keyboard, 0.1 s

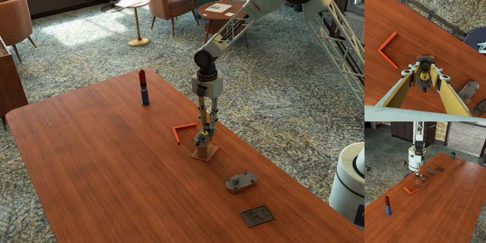R 62 1004 1439, 0 100 0, 80 0 -59, 35. Base. Camera 1161, -3 57 82, 100 6 0

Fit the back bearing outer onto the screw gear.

> s1 q3 x35
